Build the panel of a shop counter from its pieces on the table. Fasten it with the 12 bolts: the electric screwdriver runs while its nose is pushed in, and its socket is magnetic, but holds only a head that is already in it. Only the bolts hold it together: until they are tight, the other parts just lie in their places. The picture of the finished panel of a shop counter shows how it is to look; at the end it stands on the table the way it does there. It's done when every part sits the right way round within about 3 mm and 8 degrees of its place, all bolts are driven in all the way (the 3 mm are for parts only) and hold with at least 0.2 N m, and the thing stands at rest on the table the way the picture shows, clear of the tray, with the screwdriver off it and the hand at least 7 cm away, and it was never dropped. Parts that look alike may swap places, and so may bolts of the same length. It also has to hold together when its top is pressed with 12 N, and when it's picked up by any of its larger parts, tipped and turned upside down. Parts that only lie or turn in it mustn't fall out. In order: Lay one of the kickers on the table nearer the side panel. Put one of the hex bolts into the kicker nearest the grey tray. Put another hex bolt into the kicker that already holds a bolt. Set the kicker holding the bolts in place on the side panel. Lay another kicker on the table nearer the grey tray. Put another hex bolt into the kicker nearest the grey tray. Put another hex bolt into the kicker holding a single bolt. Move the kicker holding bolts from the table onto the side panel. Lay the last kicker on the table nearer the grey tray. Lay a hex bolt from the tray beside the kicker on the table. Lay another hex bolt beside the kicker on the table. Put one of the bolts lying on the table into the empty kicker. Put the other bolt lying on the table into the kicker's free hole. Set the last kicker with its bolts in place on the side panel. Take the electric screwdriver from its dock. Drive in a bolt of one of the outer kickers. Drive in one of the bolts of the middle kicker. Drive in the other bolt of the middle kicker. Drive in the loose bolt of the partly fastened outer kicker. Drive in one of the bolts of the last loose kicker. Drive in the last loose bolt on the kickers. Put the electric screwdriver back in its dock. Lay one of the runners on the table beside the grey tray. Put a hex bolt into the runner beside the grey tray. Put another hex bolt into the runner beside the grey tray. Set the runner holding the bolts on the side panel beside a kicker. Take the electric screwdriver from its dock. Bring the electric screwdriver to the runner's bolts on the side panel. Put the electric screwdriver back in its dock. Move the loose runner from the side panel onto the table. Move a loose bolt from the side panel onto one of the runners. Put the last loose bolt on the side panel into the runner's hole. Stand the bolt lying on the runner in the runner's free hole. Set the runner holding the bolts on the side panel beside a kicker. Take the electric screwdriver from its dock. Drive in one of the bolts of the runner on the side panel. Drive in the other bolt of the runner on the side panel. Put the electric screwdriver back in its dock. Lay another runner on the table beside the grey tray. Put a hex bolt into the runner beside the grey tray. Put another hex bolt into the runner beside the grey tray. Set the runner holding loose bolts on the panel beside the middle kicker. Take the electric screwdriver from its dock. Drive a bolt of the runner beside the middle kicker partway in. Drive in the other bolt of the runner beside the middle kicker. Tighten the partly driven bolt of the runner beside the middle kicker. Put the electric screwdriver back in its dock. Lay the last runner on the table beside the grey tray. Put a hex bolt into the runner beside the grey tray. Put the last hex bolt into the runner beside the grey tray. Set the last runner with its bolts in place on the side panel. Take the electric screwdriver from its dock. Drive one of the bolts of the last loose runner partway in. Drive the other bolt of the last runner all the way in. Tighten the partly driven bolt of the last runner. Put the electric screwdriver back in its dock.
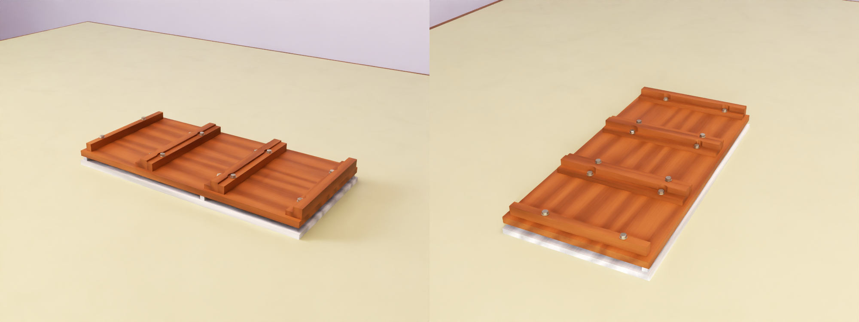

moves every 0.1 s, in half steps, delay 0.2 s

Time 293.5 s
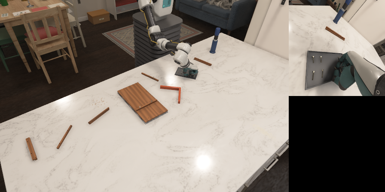C542 R573709534504600502586496551001t518535606i519559607m506543574r490541566l478540559e519666588

Rt500504500
Ri500495500
Ri500495500
Rt500503500
Rt500503500i500497500
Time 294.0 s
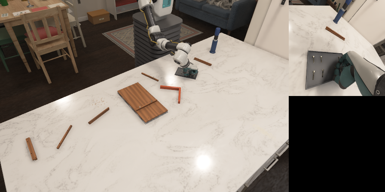C542 R573709534504600502586496551000t518539606i519554608m506543574r490541566l478540559e519666588

Rt500500499i500499499
Rt501502498i501497498m500500498r500500498l501500499
Rm500500497r500500497l501500498
Rm500500497
Rt500502499m500500497r500500497l500500498
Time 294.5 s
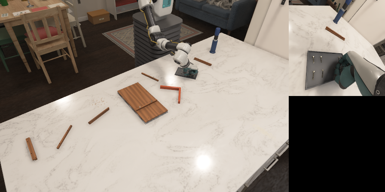C542 R573709534504600502586496551000t518540606i519553608m506543573r490541565l479540558e519666588

Rm500500497r500500497l500500498
Rm500500497l500500498
Rm500500497r500501498l500501498
Rm500501498r500501498
Rl500501499
hold
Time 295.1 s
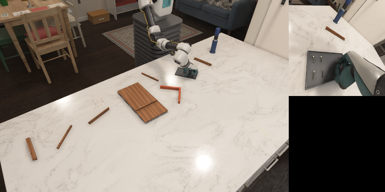C542 R573709534504600502586496551000t518540606i520552608m506544567r490541559l478541554e519666588

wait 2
R499498503t501501500i500498499
R499496503m500500501r500500501l501499501
R499488503t501500500m500500502
R496480502500502500500i500499499r500500502l501499502
R489472501498506501500i500499500m500500502
R477472498494512501500m500500502r500500502
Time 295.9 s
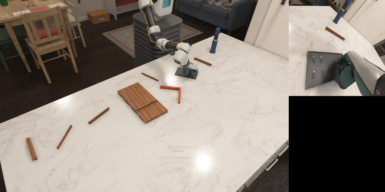C542 R573708534504600502586496551000t518539606i519552608m506544568r490541561l479540555e519666588

R461476496490520502500t499500500m500500502l500500501
R446482497488528503500m500500502l500500501
R437486496486532504500r500499501l500500501
R433488494485534505500
R433488494485536505500m500500501
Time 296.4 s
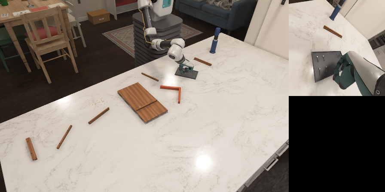C542 R563703532501600493594501534000t518539606i519552608m506544571r490541563l479540557e506673592

R433488494485536505500r500500501l500500501
R432488496485536505500
R434488495485536505500m500500501
R434488495485536505500
R433488494485536505500
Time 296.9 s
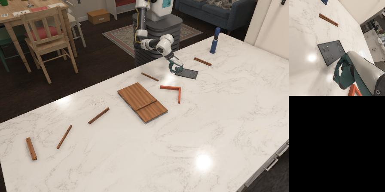C542 R546700529493598481600507503000t517539606i519552608m506543571r490540564l479540558e487677598

R430490493485536505500
R430492493483536506500
R430496493484536508500
R429496494484536508500
R429494494485538505500
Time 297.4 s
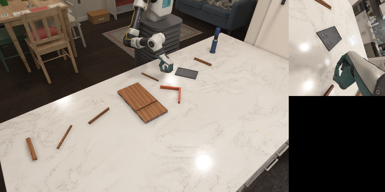C542 R528699527482594472595510472000t517539606i519552608m506543572r490540564l479540558e468676604

R429490495485536505500
R435490497485534505500
R444492498485530505500
R459494497488524503500
R472496497493516503500
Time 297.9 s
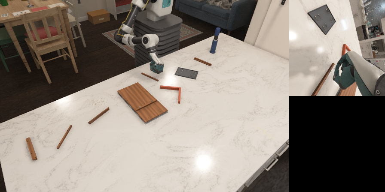C542 R511697525469589467582508444000t517539606i519552608m506543572r490540564l479540558e452669609

R484496499
R494498501498504501500
hold
hold
hold
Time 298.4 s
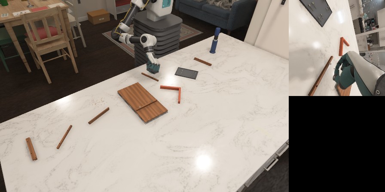C542 R507697524466588467578506437000t517539606i519552608m506543572r490540564l479540558e449668610

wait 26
R502498504
R499500507497500504500
R496502511493500508500
R492506515486498513500
R485508520479498516500
R479512525474498521500
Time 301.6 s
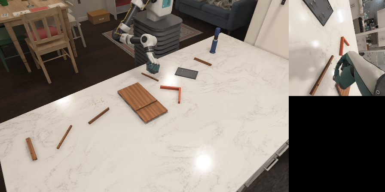C542 R505698526461584461578507437000t517539606i519552608m506543572r490540564l479540558e450670613

R478514528470498525500
R476516529468498526500
R474516530468498526500
R475516527472496524500
R481514525476498520500
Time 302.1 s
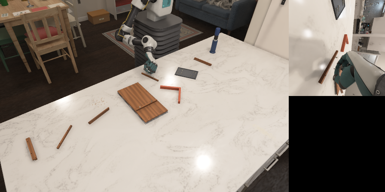C542 R499701531448564443577506437000t517539606i519552608m506543572r490540564l479540558e453678631

R486510518481498516500
R492506512487498510500
hold
hold
hold
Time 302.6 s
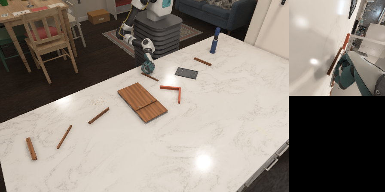C542 R495703534443549434578506438000t517539606i519552608m506543572r490540564l479540558e453679640

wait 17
R501498502
R501500502
R501500502
R501502502
R502502504
R502502504
R503500501
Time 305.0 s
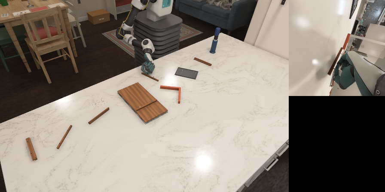C542 R495704534443549434578506438000t517539606i519552608m506543572r490540564l479540558e453679641

R500500496
hold
hold
hold
R504498503
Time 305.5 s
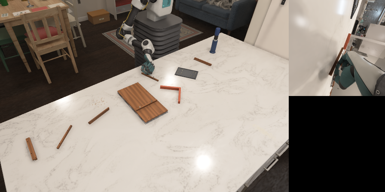C542 R495705534443549434578507438000t517539606i519552608m506543572r490540564l479540558e453679640

R504498505
R504498503
R503500501
hold
hold
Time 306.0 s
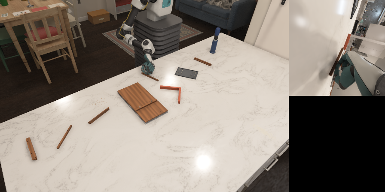C542 R495705534443549434578506438000t517539606i519552608m506543572r490540564l479540558e454679641

hold
hold
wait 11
Rt500499500i500501500
Rt500497500i500503500
Rt500495500i499505500
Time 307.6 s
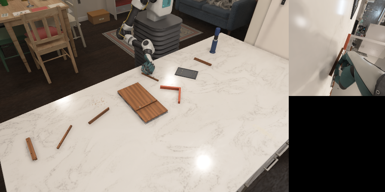C542 R495705534443549434578506438000t517539606i519552608m506543572r490540564l479540558e454679641

Rt500498500
Rt500499500
R502500499i500503501
hold
R503498501i500503501
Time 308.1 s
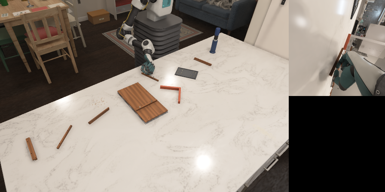C542 R495705534443549434578506438000t517535606i519556607m506544572r490540564l479540558e454679641

R502494504
R505486506i499503502
R506478508t500498500i499504501
R507472510499504498500t500492501i499509500m500500501r500500501l500500501
R506470508500508496500i499507499
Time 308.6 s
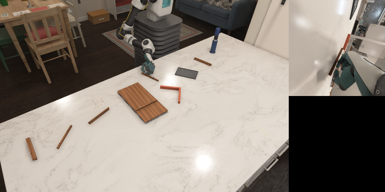C542 R496702535443550434578506437003t517534606i518561609m506544572r490540564l479540558e454679642

R507472506500514491500m500500502r500500502
R508478503500518485500t500498500l500499501
R506488504501526479500
R502494504502530477500
R502498504502532475500
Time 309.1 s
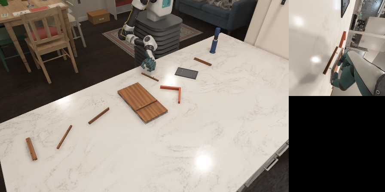C542 R497698537441556442569499428013t517527607i517567608m506543574r490540566l479539559e459682641

R502498504502532475500
R504498503502532475500
R502496504500532476500
R502498504500534476500
R500496504502532475500
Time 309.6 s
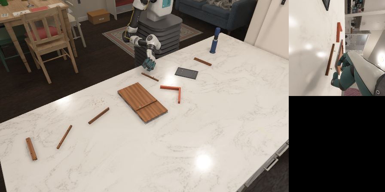C542 R497699538441570459546488412013t517527607i517567608m506543574r490540566l478539560e467685640

R500496504502532475500
R498496505501532473500
R498498505502532475500
R500496504502532475500
R500498504502532475500
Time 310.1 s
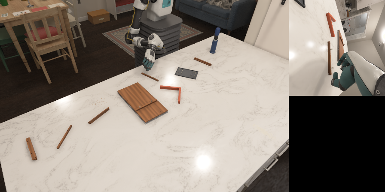C542 R497700540449582476517482403013t517527607i517567608m506543574r490540566l478539560e471687636

R500500504502532475500
R498500505502532475500
R498498505502532475500
R497498504502532475500
R497498504502532475500
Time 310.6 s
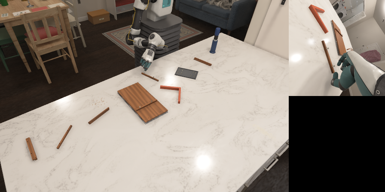C542 R497701541463592489486483402013t517527607i517567608m506543574r490540566l478539560e473686631

R496500506502532475500
R497498508502532475500
R497498508502532475500
R497500508502532475500
R499500507502530477500
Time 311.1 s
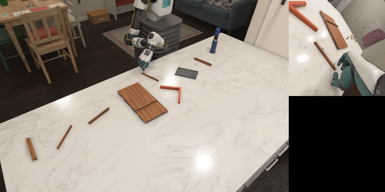C542 R497701543483599498457491410013t517527607i517567608m506543574r490540566l478539560e470685626

R499500507501528479500
R500498504501520484500
R500498504501514488500
hold
R501498502499504498500
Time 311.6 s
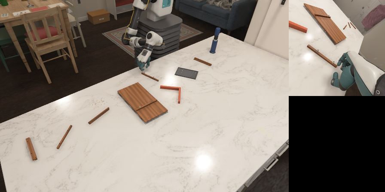C542 R497702544499600501438500421013t517527607i517567608m506543574r490540566l478539560e465682622

hold
R503498501500500500500
hold
hold
R501496502
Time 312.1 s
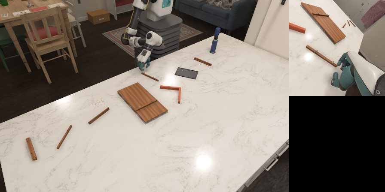C542 R497702544500600501437501422013t517527607i517567608m506543574r490540566l478539560e465682622

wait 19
Rt500504500i500496500
R505496496498500501500t500502499i500498499r500500499
R508496488496502502500t501504498i501496498m500500497r500500497l501501498
R517496470495504503500t500503499
R525498455492504506500t500503499m500500497r500500497l501500497
R532506445492506506500i500499500m500500497r500500497l500500498
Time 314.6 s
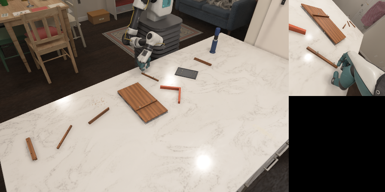C542 R498702541499600499436499423007t518531605i518563606m506543572r490540564l479540558e469683621

R530516446492506506500t500501500i500498501m500500497r500500497l500500498
R523522459494506505500t500501500i500498500m500500497r500500497l500500498
R515526475t500498501i500501501m500500503r500500502l500500502
R508522489m500500506
R504516498t500498501m500500503
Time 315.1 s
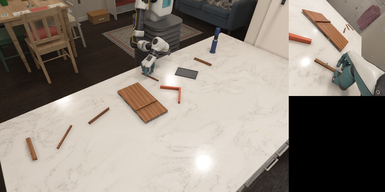C542 R504706529495600495433492426004t518534605i518561606m506543569r490540561l479539555e484686617

R501506502m500500502r500500502l500500502
R501502502m500500501r500500502
R501500502498500501500m500500502
Rr500500502l500500501
hold
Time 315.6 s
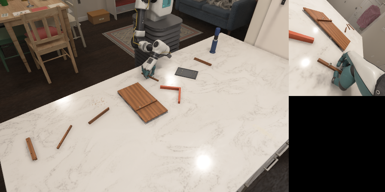C542 R504709529494600494433491426006t517532606i518563607m506543574r490540565l479539559e485686618

hold
Rt500505500i500496500
hold
Ri500496500
Ri500496500
Rt500496500i500496500
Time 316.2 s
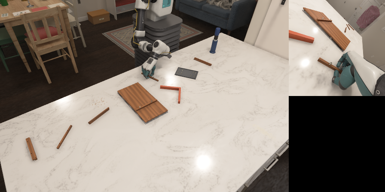C542 R504709529494600494433491426001t517536606i518559607m506543574r490540566l479539560e485686618

Rt500498499i500499499
Rt500502498i500499498m500500497r500500497l500500498
Rt501504498i501497498l501500497
Rm500500497r500500497
Ri500498500m500500497r500500497l501500497
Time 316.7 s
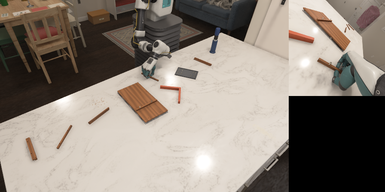C542 R504709529494600494433491426000t517535605i519557606m506543573r490540565l479539559e485686618

Rt500503500i500498500m500500497
Rm500500497r500500497l500500498
Rt500503499m500500497r500500497l500500498
Rt500503499i500497499m500500497
Rr499501498l500501498
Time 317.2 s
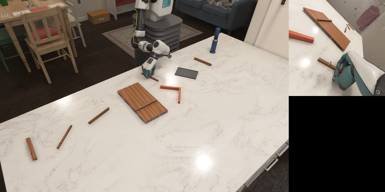C542 R504709529494600494433491426000t518536606i519556607m507543568r491540560l479539555e485686618

Rm500501498
Rt500504498l500501499
Rr500502499
hold
hold
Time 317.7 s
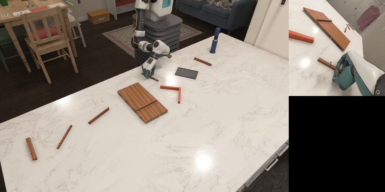C542 R504709529494600494433491426000t518536606i519555607m507544565r490541558l479541552e485686618

hold
R501494502
hold
R501490502
R499484503
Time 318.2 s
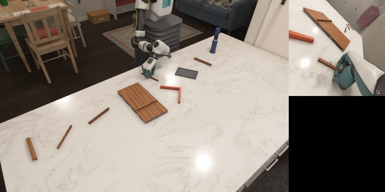C542 R505709529494600494433491426000t517536606i519556607m507544565r490542557l479541552e485686618

R499476503
R499472503
R500472504
R501474502
R501480502
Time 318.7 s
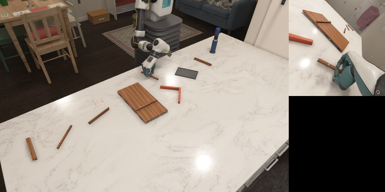C542 R504705529494600494433491426000t517536606i519556607m507544565r490542557l479541552e484686616

hold
R501494502
hold
hold
hold
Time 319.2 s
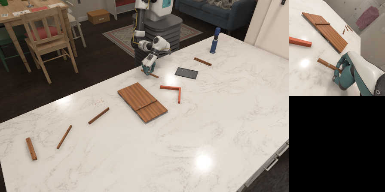C542 R504702529494600494433491426000t517536606i519556607m507544565r490542557l479541552e485685615

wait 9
Ri501496498
hold
hold
hold
hold
hold
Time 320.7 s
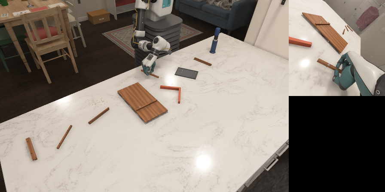C542 R504702529494600494433491426000t517536606i519555607m507544565r490542557l479541552e485685615

hold
hold
hold
hold
hold
hold
hold
hold
hold
Rt501504498
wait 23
R501494497500496500500
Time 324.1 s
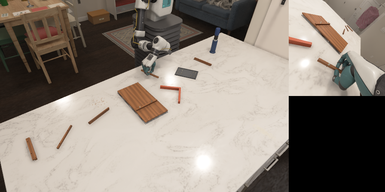C542 R504702529494600494433491426000t518536606i519555607m507544565r490542557l479541552e485685615

R501492493500492500500
R498486481500484500500
R495482471501476502500
R491476458501468502500
R492474451501464502500
R491472447501460502500
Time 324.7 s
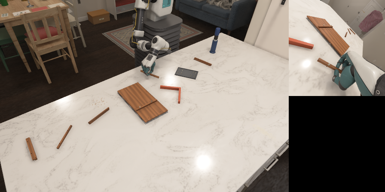C542 R504700524494600494443492418000t518536606i519555607m507544565r490542557l479541552e479683611

R492470449502460504500
R490472450502458504500
R490478450503460501500
R488482450502460499500
R490482450501460497500
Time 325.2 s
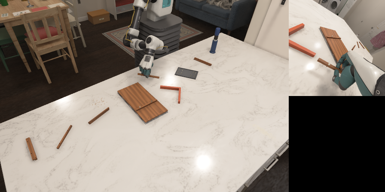C542 R501695511494600494474492404000t518536606i519555607m507544565r490542557l479541552e467674601

R488484450499458498500
R488486450498458496500
R486488451498460496500
R486488451497460495500
R484490452497460493500
